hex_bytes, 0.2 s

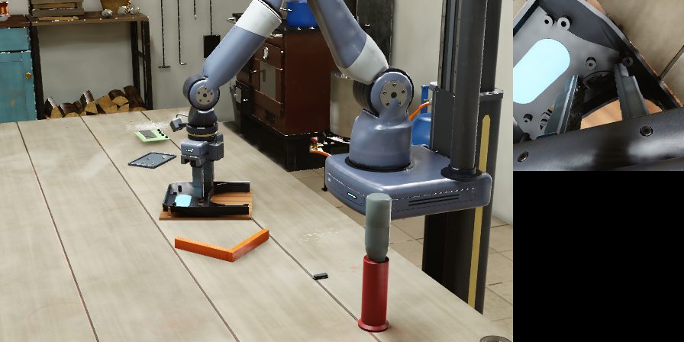R -120 580 1691, 0 100 1, 44 -1 90, 32. Base. Camera 604, 0 30 95, 100 1 0

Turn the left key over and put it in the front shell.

8008008008008008009CD800800800
